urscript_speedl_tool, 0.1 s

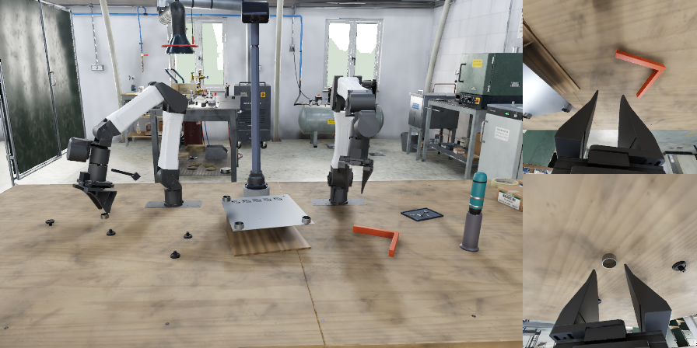R -515 467 1249, -18 96 -20, 75 0 -66, 47. L 274 361 1125, -11 96 -24, 94 2 -34, 38. Camera 502, 0 27 96, 100 0 0

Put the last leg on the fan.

speedl(in_tool([0.017, 0.000, 0.046, -0.01, 0.03, 0.00]), a=5) # right
rq_move(106) # right
speedl(in_tool([0.000, 0.000, 0.000, 0.00, 0.00, 0.00]), a=5) # left
rq_move(127) # left
